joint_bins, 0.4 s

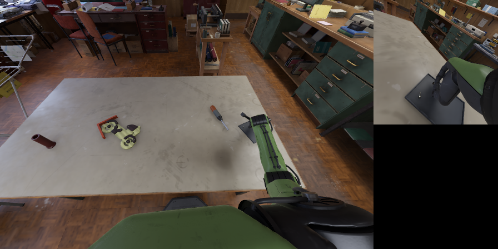R joints 16 30 76 -62 57, 561 -466 781, 15 0 -99, 57 -82 9, 0, tips 18 41 105, 19 54 107, 7 45 63, -11 43 56. Torso joints 701. Base. Head -5 54. Camera 123 -7 1446, 59 -5 -81, -9 -100 0

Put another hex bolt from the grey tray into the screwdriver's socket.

125 132 142 122 127 0 128 128 128 127 128 129 128 128 128 128 128 129 128 128 128 128 128 128
